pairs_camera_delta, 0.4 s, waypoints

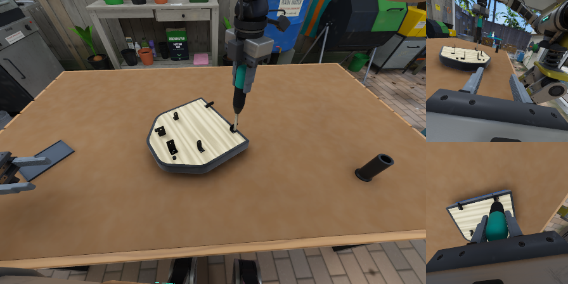R 79 -159 454, 1 64 77, 56 63 -54, 36. L -422 74 391, 99 -8 7, 10 75 -65, 58. Base. Head 4 50. Camera 487, 0 -64 -77

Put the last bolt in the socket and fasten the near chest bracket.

R: position x=+0 y=+5 z=+6 rotation rx=+0.1 ry=+0.0 rz=+0.0 grip=-10 | L: position x=+0 y=+0 z=+0 | base forward=+0 left=+0 turn_left=+0.0 | head pan=-0.1 tilt=+0.0
